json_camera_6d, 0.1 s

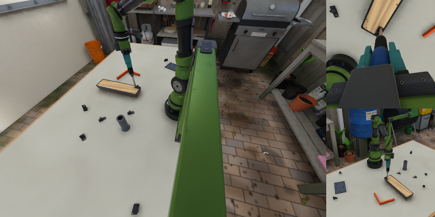R -198 -257 621, 0 67 75, -41 -68 61, 34. Camera 540, 0 -62 -78
{"arm": {"position": [-0.198, -0.257, 0.621], "rotation": [-0.914, 0.303, -0.270, -0.406, -0.682, 0.609], "gripper": 0.034}}

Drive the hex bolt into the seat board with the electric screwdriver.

{"arm": {"position": [-0.191, -0.251, 0.619], "rotation": [-0.913, 0.293, -0.285, -0.407, -0.711, 0.573], "gripper": 0.024}}
